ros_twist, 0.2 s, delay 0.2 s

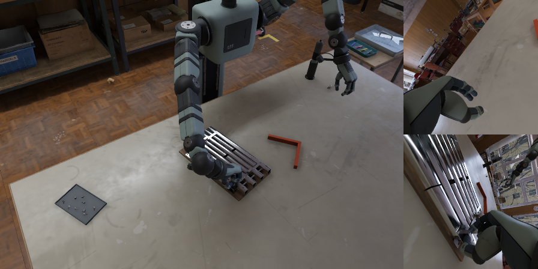R 612 -365 29, 32 12 -94, -18 98 7, 0, tips 14 29 91, 16 45 92, 6 37 53, -9 36 47. L 537 232 142, -1 0 -100, -100 -1 1, 22, tips 12 -22 104, 19 -56 106, 5 -57 105, -8 -34 55. Base. Camera 1092 -823 939, -58 39 -71, 55 84 1

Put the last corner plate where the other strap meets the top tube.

right_twist: {linear: {x: 0.000, y: 0.000, z: 0.000}, angular: {x: 0.00, y: 0.00, z: 0.00}}
right_gripper: {position: 0.003}
right_thumb: {thumb_x: 0.000, thumb_y: -0.010, thumb_z: -0.001}
right_index: {index_x: -0.002, index_y: 0.010, index_z: 0.000}
right_middle: {middle_x: 0.000, middle_y: 0.000, middle_z: 0.000}
right_ring: {ring_x: 0.000, ring_y: 0.000, ring_z: 0.000}
left_twist: {linear: {x: 0.000, y: 0.000, z: 0.000}, angular: {x: 0.00, y: 0.00, z: 0.00}}
left_gripper: {position: 0.022}
left_thumb: {thumb_x: 0.000, thumb_y: 0.000, thumb_z: 0.000}
left_index: {index_x: 0.000, index_y: 0.000, index_z: 0.000}
left_middle: {middle_x: 0.000, middle_y: 0.000, middle_z: 0.000}
left_ring: {ring_x: 0.000, ring_y: 0.000, ring_z: 0.000}
cmd_vel: {linear: {x: 0.000, y: 0.000}, angular: {z: 0.00}}
